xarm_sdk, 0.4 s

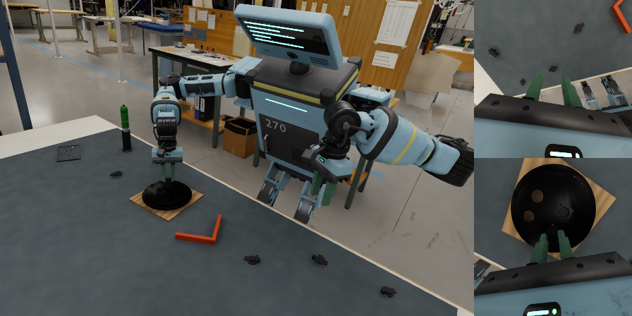R 453 -296 831, 8 12 -99, 74 -67 -2, 21. L 448 289 1047, 0 0 -100, -50 -86 0, 36. Base. Camera 1098 474 1466, -72 -51 -47, -61 78 10
right.set_servo_cartesian([452.7, -296.2, 831.3, -178.9, -8.3, 48.0])
right.set_gripper_position(161)
left.set_servo_cartesian([448.3, 289.2, 1046.8, 180.0, 0.2, -30.3])
left.set_gripper_position(281)
base.move(0.0, 0.0, 0.0)

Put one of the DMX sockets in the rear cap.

right.set_servo_cartesian([453.6, -294.1, 825.7, -179.5, -2.7, 48.1])
right.set_gripper_position(0)
left.set_servo_cartesian([448.2, 288.9, 1046.9, 180.0, 0.2, -30.3])
base.move(0.0, -0.2, 0.0)
